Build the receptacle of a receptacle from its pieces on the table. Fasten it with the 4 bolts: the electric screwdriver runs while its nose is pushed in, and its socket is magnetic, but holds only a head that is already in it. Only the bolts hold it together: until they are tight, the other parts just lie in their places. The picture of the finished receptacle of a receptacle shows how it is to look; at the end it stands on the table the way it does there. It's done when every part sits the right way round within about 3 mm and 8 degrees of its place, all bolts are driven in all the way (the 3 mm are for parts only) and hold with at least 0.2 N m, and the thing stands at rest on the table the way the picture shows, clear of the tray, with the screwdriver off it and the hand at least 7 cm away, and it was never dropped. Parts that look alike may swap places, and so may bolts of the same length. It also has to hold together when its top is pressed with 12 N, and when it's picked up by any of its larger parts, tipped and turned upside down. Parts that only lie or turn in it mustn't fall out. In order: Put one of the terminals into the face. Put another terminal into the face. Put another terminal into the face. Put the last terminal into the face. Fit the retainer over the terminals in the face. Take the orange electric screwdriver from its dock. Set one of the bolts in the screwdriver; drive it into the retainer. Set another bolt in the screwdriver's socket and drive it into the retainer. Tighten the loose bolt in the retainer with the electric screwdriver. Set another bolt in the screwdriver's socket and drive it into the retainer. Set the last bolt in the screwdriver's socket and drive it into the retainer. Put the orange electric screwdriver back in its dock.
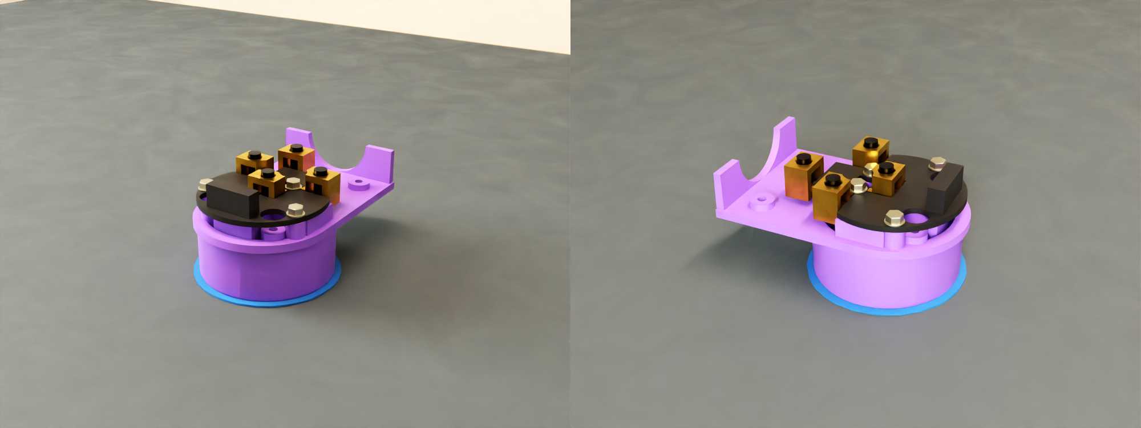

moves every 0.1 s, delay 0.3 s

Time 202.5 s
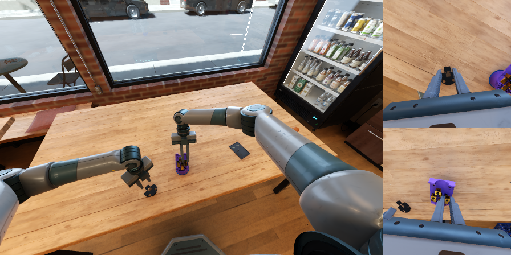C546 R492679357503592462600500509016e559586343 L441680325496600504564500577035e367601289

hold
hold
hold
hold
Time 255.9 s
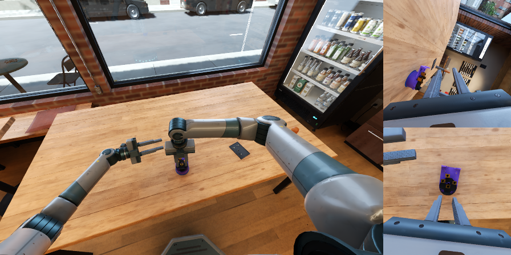C546 R488666344501600499599500510033e572595339 L460658373593508537488414549035e382633267

L500485499
L500491499
hold
hold
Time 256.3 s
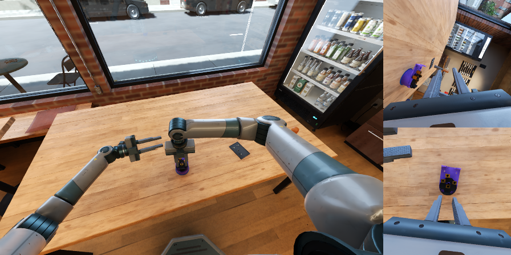C546 R488666344500600499599500510033e572595339 L460652373592509537488414549035e379631266

hold
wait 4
B500497500
B501491501
B503481501
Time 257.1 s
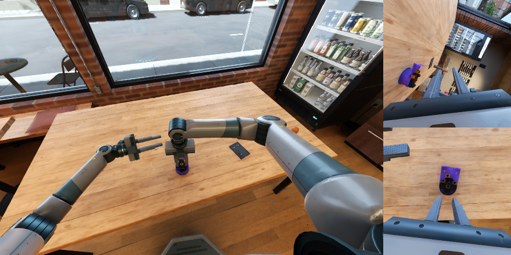C546 R488666344501600499599500510033e572595339 L460651373593508537488414549035e378630266

R503499500 B504471502
B506462502
B507454503
B508446503
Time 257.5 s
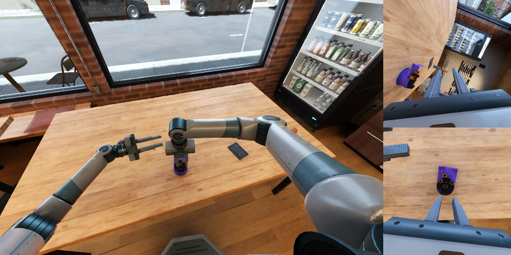C546 R489665345501600499599499510033e573595339 L461651374593508537488414549035e379630267

L501499499 B508440504
B509435504
B510432504
B510429504
